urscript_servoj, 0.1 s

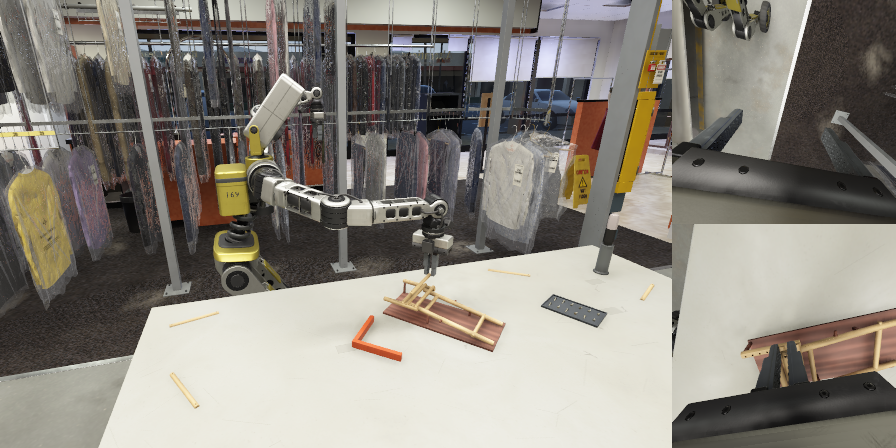R joints 78 59 -75 56 82 -91 -44, 503 -506 101, 0 0 -100, 64 -76 0, 11. L joints -7 128 23 80 127 -108 7, 361 439 416, 0 0 -100, -1 100 0, 110. Torso joints 347. Base. Camera -35 -1431 630, 24 91 -34, 97 -26 -2
servoj([1.3574, 1.0329, -1.3032, 0.9836, 1.4310, -1.5812, -0.7664]) # right
rq_move(230) # right
servoj([-0.1174, 2.2333, 0.4059, 1.3973, 2.2096, -1.8824, 0.1158]) # left
rq_move(0) # left
set_torso([0.347])
set_base([0.000, 0.000, 0.0000])

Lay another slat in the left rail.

servoj([1.3531, 1.0318, -1.3031, 0.9817, 1.4309, -1.5771, -0.7672]) # right
rq_move(236) # right
